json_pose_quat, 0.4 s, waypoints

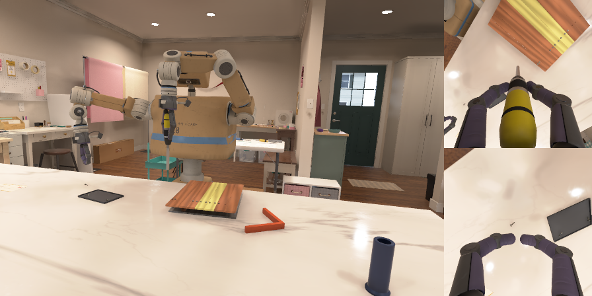R 334 -379 93, 3 18 -98, 58 80 17, 6, tips 0 -12 130, 0 11 131. L 398 43 260, 2 -1 -100, 71 71 1, 25, tips 0 21 146, 0 -21 146. Base. Camera 1324 480 378, -96 -23 -16, -24 97 4
{"right": {"position": [0.334, -0.379, 0.093], "rotation": [0.011, -0.306, -0.948, -0.091], "gripper": 0.006, "thumb": [0.000, -0.012, 0.130], "index": [0.000, 0.011, 0.131]}, "left": {"position": [0.398, 0.043, 0.260], "rotation": [0.008, 0.382, 0.924, 0.000], "gripper": 0.025, "thumb": [0.000, 0.021, 0.146], "index": [0.000, -0.021, 0.146]}, "base": [0.000, 0.000, 0.000]}

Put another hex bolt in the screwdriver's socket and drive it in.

{"right": {"position": [0.335, -0.379, 0.066], "rotation": [-0.005, 0.079, -0.996, -0.035], "thumb": [0.000, -0.011, 0.130], "index": [0.000, 0.010, 0.130]}, "left": {"position": [0.398, 0.043, 0.261], "gripper": 0.010, "thumb": [0.000, -0.001, 0.137], "index": [0.000, 0.013, 0.129]}}
